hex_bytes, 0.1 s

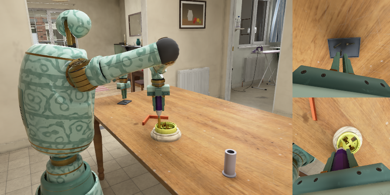R 52 340 1039, 1 100 0, 100 -1 -5, 32. L -190 434 1648, 0 100 0, 62 0 78, 11. Base. Camera 486, -1 26 97, 100 4 0

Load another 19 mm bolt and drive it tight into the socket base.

7FF80A7EF800800800CC0800800800800800800E70800800800
